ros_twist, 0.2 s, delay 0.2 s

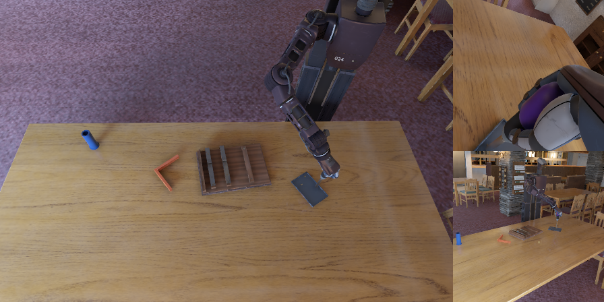R 545 1 154, -11 6 -99, 53 85 0, 22, tips 13 21 104, 19 54 104, 5 57 104, -8 36 47, -18 35 43. Base. Camera 1162 -314 1180, -52 -9 -85, -21 98 2

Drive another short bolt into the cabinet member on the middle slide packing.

twist: {linear: {x: 0.023, y: 0.043, z: 0.000}, angular: {x: -0.02, y: 0.01, z: -0.68}}
gripper: {position: 0.007}
thumb: {thumb_x: 0.000, thumb_y: 0.000, thumb_z: 0.000}
index: {index_x: 0.000, index_y: 0.000, index_z: 0.000}
middle: {middle_x: 0.000, middle_y: 0.000, middle_z: 0.000}
ring: {ring_x: 0.000, ring_y: 0.000, ring_z: 0.000}
little: {little_x: 0.000, little_y: 0.000, little_z: 0.000}
cmd_vel: {linear: {x: 0.000, y: 0.000}, angular: {z: 0.00}}
